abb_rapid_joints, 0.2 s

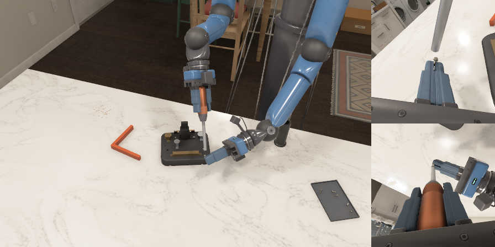R joints -28 8 98 17 -73 -58, 508 87 1001, 34 50 -80, -94 14 -31, 32. L joints 7 -2 59 124 -30 7, 555 177 861, 92 -31 -24, -39 -70 -60, 2. Torso joints 816. Base. Camera 1082 658 1674, -49 -55 -68, -75 66 0
T_ROB_R: MoveAbsJ [-28.4,7.8,98.4,16.9,-73.1,-58.4], vmax, fine, tool0;
T_ROB_R: g_MoveTo 31.7;
T_ROB_L: MoveAbsJ [6.6,-2.0,59.3,124.3,-29.9,7.4], vmax, fine, tool0;
T_ROB_L: g_MoveTo 1.6;
Set_torso [816.2];
Set_base [0.0,0.0,0.0];

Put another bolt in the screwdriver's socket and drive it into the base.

T_ROB_R: MoveAbsJ [-28.5,7.9,97.5,17.0,-72.2,-58.6], vmax, fine, tool0;
T_ROB_R: g_MoveTo 0.0;
T_ROB_L: g_MoveTo 0.0;
Set_base [-0.1,0.0,0.0];
